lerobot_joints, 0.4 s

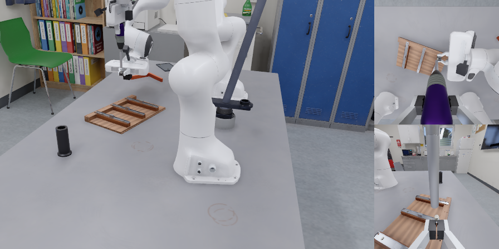R joints -37 34 48 138 86 59 18, 481 -89 148, 0 99 -11, 100 0 -1, 2. L joints 18 10 30 105 -6 66 50, 477 -75 344, 0 0 -100, 0 -100 0, 35. Camera -71 1325 632, 15 -89 -44, -98 -19 5
{"right_j1.pos": -37.0, "right_j2.pos": 34.0, "right_j3.pos": 47.8, "right_j4.pos": 138.2, "right_j5.pos": 86.0, "right_j6.pos": 59.4, "right_j7.pos": 17.8, "right_grip.pos": 2, "left_j1.pos": 17.6, "left_j2.pos": 10.2, "left_j3.pos": 30.4, "left_j4.pos": 105.3, "left_j5.pos": -5.7, "left_j6.pos": 66.0, "left_j7.pos": 50.1, "left_grip.pos": 43}

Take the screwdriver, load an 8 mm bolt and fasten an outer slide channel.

{"right_j1.pos": -36.7, "right_j2.pos": 34.2, "right_j3.pos": 47.9, "right_j4.pos": 138.1, "right_j5.pos": 86.4, "right_j6.pos": 59.0, "right_j7.pos": 17.5, "right_grip.pos": 0, "left_j1.pos": 17.6, "left_j2.pos": 10.2, "left_j3.pos": 30.4, "left_j4.pos": 105.3, "left_j5.pos": -5.6, "left_j6.pos": 65.9, "left_j7.pos": 50.0, "left_grip.pos": 0}
